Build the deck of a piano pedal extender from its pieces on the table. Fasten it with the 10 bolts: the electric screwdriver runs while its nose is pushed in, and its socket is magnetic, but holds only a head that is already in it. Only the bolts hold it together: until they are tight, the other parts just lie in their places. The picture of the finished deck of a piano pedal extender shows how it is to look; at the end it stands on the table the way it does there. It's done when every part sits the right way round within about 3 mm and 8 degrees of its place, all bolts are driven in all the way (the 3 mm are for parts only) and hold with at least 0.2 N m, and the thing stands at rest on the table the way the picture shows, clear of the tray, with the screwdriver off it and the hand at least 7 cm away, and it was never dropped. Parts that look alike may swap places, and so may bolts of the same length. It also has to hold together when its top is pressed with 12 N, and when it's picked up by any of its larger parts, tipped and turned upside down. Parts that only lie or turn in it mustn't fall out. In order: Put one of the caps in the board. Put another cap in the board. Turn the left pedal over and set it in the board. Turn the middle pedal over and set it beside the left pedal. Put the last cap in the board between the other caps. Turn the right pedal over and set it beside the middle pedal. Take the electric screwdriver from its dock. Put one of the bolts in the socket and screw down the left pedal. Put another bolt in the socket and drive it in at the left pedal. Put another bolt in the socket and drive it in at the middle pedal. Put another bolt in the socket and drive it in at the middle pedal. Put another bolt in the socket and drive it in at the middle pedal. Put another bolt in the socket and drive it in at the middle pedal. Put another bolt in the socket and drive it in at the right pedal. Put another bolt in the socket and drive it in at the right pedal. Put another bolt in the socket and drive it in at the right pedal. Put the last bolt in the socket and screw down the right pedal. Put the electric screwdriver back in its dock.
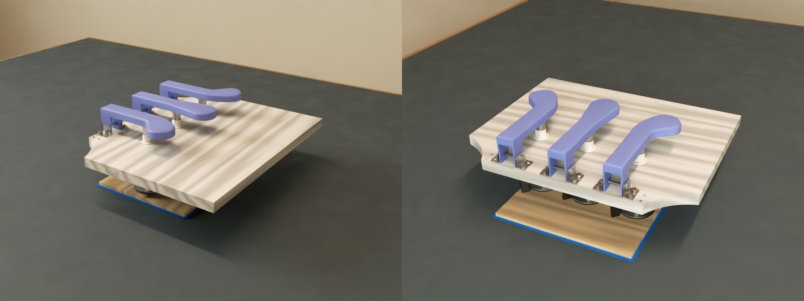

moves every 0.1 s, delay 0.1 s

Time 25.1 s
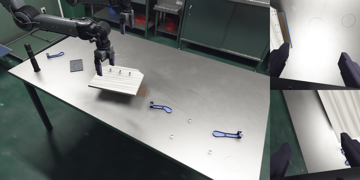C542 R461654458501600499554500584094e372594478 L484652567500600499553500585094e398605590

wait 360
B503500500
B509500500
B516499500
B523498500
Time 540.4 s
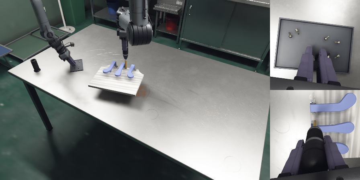C542 R482661529498600500484500401036e503593440 L383719564541591508519500402013e351581556

R500500496 L501496500499500504500
L502491500498500509500
R500499501 L503491502497500515500
R502499503 L503495500496500520500
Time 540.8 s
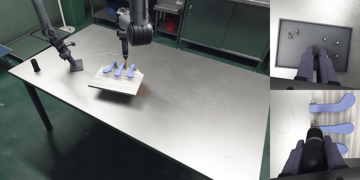C542 R482661527499600502484501401036e504592439 L384718564535593507519500402013e350578560

R502499503 L504497500496500519500
L503498500497500515500
R500499500 L501499501498500509500
R499499499 L501499500
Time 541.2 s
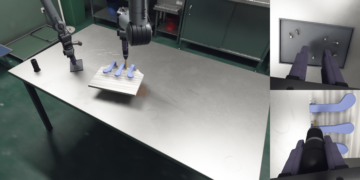C542 R483661528498600500484500401036e502593440 L385716564508600502519501402028e355575568

hold
R499499500
hold
hold
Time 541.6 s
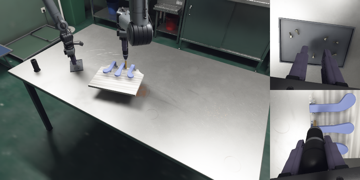C542 R482661528498600500484500401036e503593440 L385716565507600502519500402028e355575568

hold
hold
hold
hold
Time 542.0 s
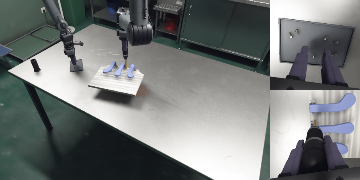C542 R482661528498600500484500401036e502593440 L385716565507600502519500402028e356575568

hold
R500499500500500501500
hold
hold
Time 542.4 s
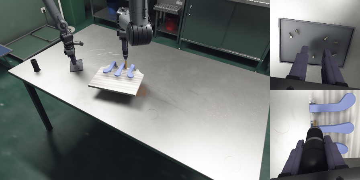C542 R482661528498600501484500401036e502593440 L385716565507600502519500402028e356575568

hold
hold
hold
hold
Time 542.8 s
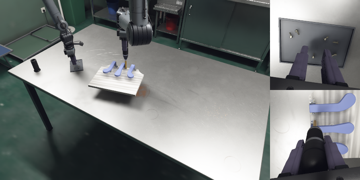C542 R482661528498600501484500401036e502593440 L385716564507600502519500402028e356575568

hold
hold
hold
hold
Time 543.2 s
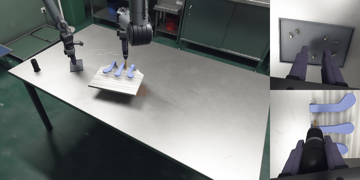C542 R482661528498600501484500401036e502593440 L385716564507600502519500402028e355575568

hold
hold
hold
hold
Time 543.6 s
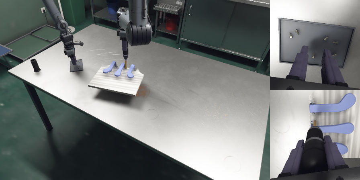C542 R482661528498600501484500401036e502593440 L385716564507600502519500402028e356575568

hold
hold
hold
hold
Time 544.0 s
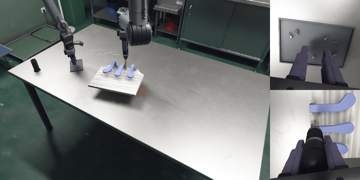C542 R482661528498600501484500401036e502593440 L385716565507600502519500402028e355575568

hold
hold
L500503500500501501480
R500501500 L500507500
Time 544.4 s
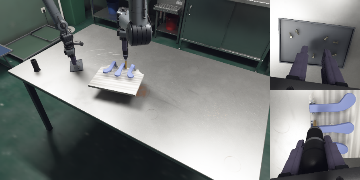C542 R482661528498600501484500401036e502593440 L385716565506600502519500402028e356575568

R500502500 L501510500
R499503500 L500510500
R500504500 L500509500
L499506500
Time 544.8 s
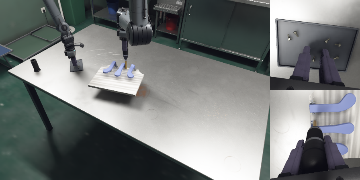C542 R482662528498600500484500401036e503593440 L385720564506600501518500402007e359579566

L499503501
L499502500
hold
L500501500
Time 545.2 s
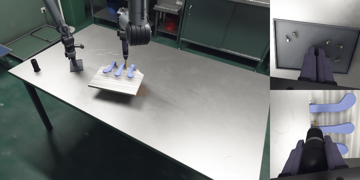C542 R482662528498600500484500401036e503593440 L385722565506600502518500402006e360579565

hold
L500501500
L500501500500500500494
R499499499
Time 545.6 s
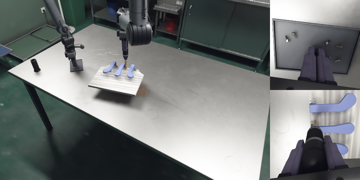C542 R482662528498600500483500401036e503593440 L385722565506600501518500402006e360580565

R500498500
hold
hold
hold
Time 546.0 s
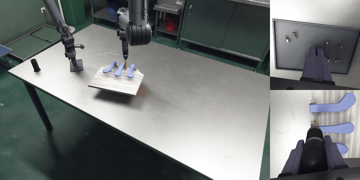C542 R482662528498600500485500401036e502593440 L385722565506600501518500402001e360580565

hold
hold
hold
hold
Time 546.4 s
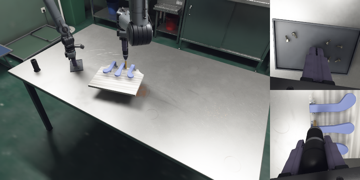C542 R482662528498600500484500401036e502593440 L385722565506600501518500402001e360580565

hold
hold
hold
hold
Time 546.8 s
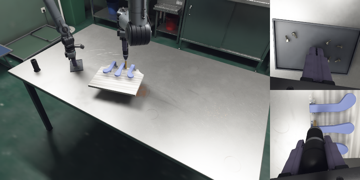C542 R482662528499600501484500401036e502593440 L385722565506600501518500402001e360580565

hold
hold
hold
hold
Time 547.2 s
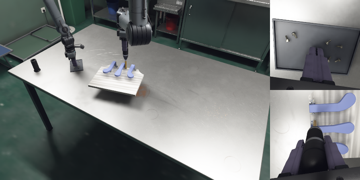C542 R483662528498600500484500401036e502593440 L385722565506600501518500402001e360580565

hold
hold
hold
hold
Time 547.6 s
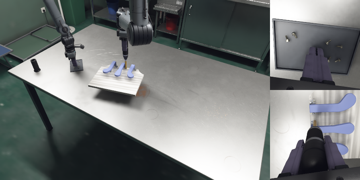C542 R482662528498600500483500401036e504593440 L385722565506600501518500402001e360580565

hold
hold
hold
hold
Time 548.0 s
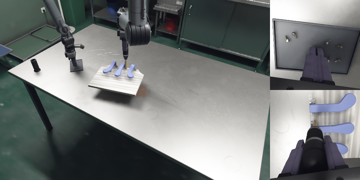C542 R482662528499600501484500401036e502593440 L385722565506600501518500402001e360580565

hold
hold
hold
hold
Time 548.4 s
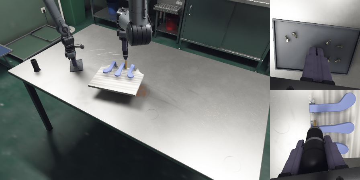C542 R482662528499600501484500401036e504593440 L385722565506600501518500402001e360580565

hold
hold
hold
hold
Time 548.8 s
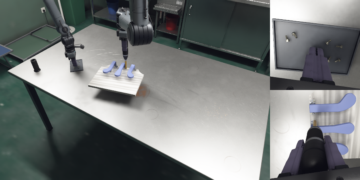C542 R482662528498600500484500401036e503593440 L385722565506600501518500402001e360580565

hold
hold
hold
hold
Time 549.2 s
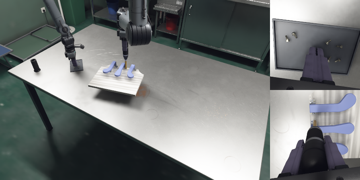C542 R482662528499600501484500401036e503593440 L385722565506600501518500402001e360580565

hold
hold
hold
hold
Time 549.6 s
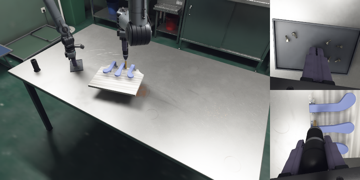C542 R482662528499600501484500401036e504593440 L385722565506600501518500402001e360580565

hold
hold
hold
hold
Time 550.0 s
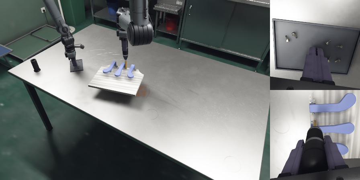C542 R482662528498600500485500401036e502593440 L385722565506600501518500402001e360580565

hold
hold
hold
hold
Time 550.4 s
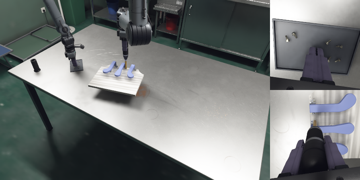C542 R482662528498600500484500401036e501593440 L385722565506600501518500402001e360580565

hold
hold
hold
hold
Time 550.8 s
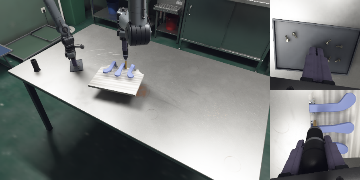C542 R482662528498600501485500401036e501593439 L385722565506600501518500402001e360580565

hold
L500500500
R500494500 L501489500500499499500
R500487500 L502473499500497499500
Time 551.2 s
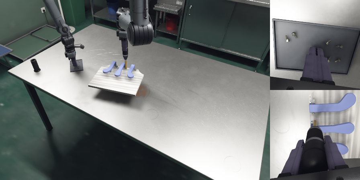C542 R482662528497600501484500401035e503593439 L386721564506600501518500402001e359578566

R501476501 L512468500500485494500
R500469502e514500504 L526472499499470488500
R501467500 L535478497496460484500e477493493
R502469500 L538483498494457482500
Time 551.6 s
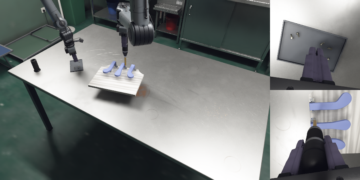C542 R482651528497600501484500401036e508592440 L392709564517598504548495412001e347572567

R501480500 L537486498492457481500
R500492500 L536486497490458480500
L536486497487459479500
L536486498485460479500
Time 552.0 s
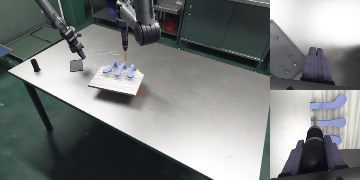C542 R482644528498600500484500401036e511592441 L407702563541591509585466461001e342574559

L537485498482462479500
L537485497480464478500
L536485497478465477500
L535485497476466477500
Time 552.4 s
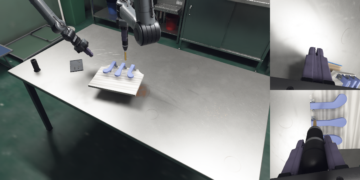C542 R482644528498600501484500401036e511592441 L423697561562577514574437524001e341579550

L536485497473469476500e508513481
L537484497472471475500
L537484497470473475500
L536485495468475475500
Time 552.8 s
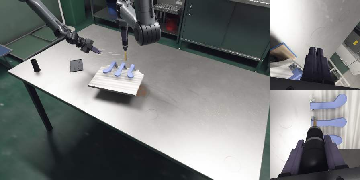C542 R482644528498600501484500401036e511592441 L439690559579558519526440576001e345586540

L535484497467478475500
L535484498466480475500
R500499500 L535490501472485479500
L536496503480491485500
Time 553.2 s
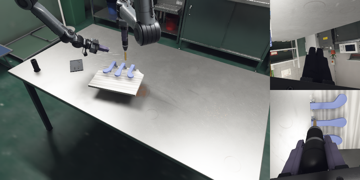C542 R482644528498600501484500401036e511592441 L455684556590537523482484597001e355592530

L533502505489496492500
L527505506
L516505504
hold
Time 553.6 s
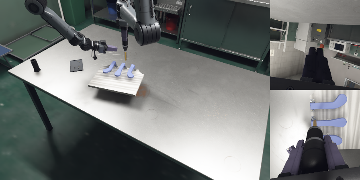C542 R482644528498600501484500401036e511592441 L468684558592530523475500597001e365595530

hold
hold
hold
hold
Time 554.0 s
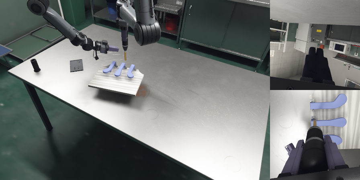C542 R482644528498600501484500401036e511592441 L469685558592530523476500597001e366596530

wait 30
R499495505
R497487514500499500500
R494481525500497500500
R490482536500496500500
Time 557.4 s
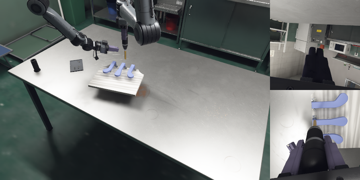C542 R481641532498600500485500401036e511594447 L469685558592530523476500597001e366596530

R488485542500496500500
R487488542500496500500 L500500501
R485492535500497500500
R482498525501498500500
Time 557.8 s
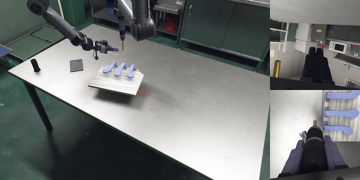C542 R477636547498600500491500400036e506598462 L469685558592530523476500597001e366596530

R484502514
R492502506
hold
hold
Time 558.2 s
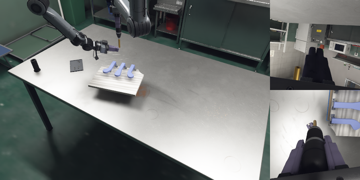C542 R471636555498600501493501400036e503598470 L469685558592531523476500597001e366596530

hold
hold
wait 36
R499499502499503500500
R497500510499512500500
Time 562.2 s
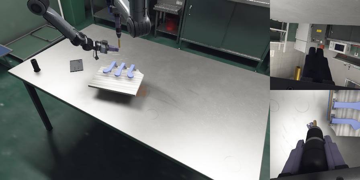C542 R471636555498600501492500400036e503598470 L469685558592530523476500597001e366596530

R495502517500519500500
R495503516501518500500
R497503510500512500500
R499502504500506500500
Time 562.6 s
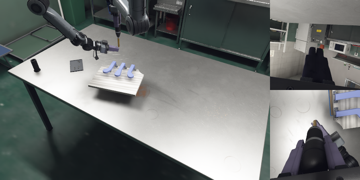C542 R469638561498600501468500405036e501598476 L469685558592530523476500597001e366596530

R500500501 L500499500
L500499500
hold
hold
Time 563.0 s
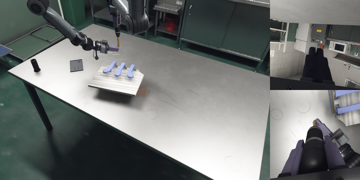C542 R469638561498600501465500406036e501598477 L469685558592530523476500597001e366596530

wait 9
R500500501
hold
hold
R500499500
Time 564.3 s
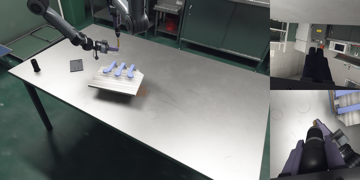C542 R469639562498600501465500406036e501598477 L469685558592530523476500597001e366596530

R500500500
hold
R500500500
hold
R500499500
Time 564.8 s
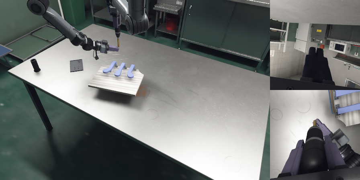C542 R469639561498600501465500406036e501598476 L469685558592530523476500597001e366596530

hold
R500500500
hold
R500500500
R500500500
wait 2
R500500500
hold
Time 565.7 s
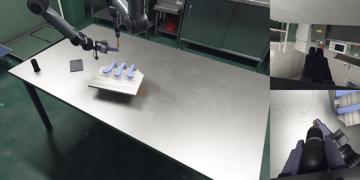C542 R469640561498600501465500406036e501598476 L469685558592531523476500597001e366596530

hold
hold
hold
hold
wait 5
